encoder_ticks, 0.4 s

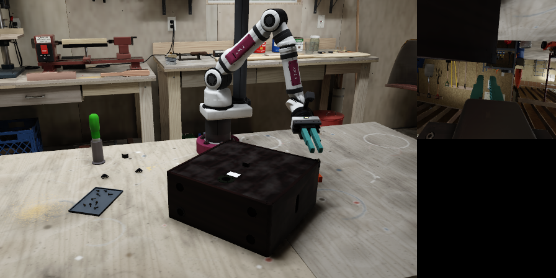R joints -40 40 125 -145 79 -34, 472 146 173, 94 -22 -26, 23 97 1, 11. Camera 1333 -389 553, -91 24 -34, 26 97 0
1598,2504,3472,397,2942,1658,11

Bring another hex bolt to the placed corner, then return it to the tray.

1689,2431,3458,542,2839,1541,15
